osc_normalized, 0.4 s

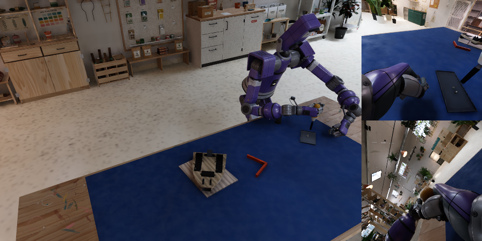R 461 19 224, 1 100 5, 100 -1 3, 0, tips 36 63 103, 20 36 70, 6 34 69, -9 32 64. L 540 55 35, -52 -42 -74, -77 61 20, 0, tips 35 -65 102, 21 -42 64, 5 -40 64, -10 -38 58. Base. Camera 1396 -1404 1104, -77 34 -54, 43 90 -5

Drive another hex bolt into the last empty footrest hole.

[-0.002, -0.010, -0.036, 0.000, 0.000, 0.000, 1.00, 0.000, 0.000, 0.000, 0.000, 0.000, 0.000, -0.007, -0.001, 0.005, 0.000, 0.000, 0.000, 0.000, 0.000, 0.000, 0.000, 0.000, 0.000, 1.00, 0.000, 0.000, 0.000, 0.000, 0.000, 0.000, 0.000, 0.000, 0.000, 0.000, 0.000, 0.000, 0.000, 0.000, 0.000]
